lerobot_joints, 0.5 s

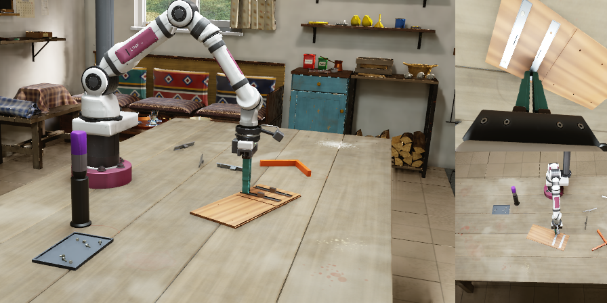R joints -3 46 99 -10 40 171, 424 26 784, 1 1 -100, 3 -100 0, 5. Camera 752 -1339 1242, -26 93 -25, 96 28 4
{"j1.pos": -3.3, "j2.pos": 45.7, "j3.pos": 98.9, "j4.pos": -10.0, "j5.pos": 40.4, "j6.pos": 170.6, "grip.pos": 6}

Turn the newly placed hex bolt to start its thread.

{"j1.pos": -3.3, "j2.pos": 45.5, "j3.pos": 99.0, "j4.pos": -10.0, "j5.pos": 40.3, "j6.pos": 170.7, "grip.pos": 0}
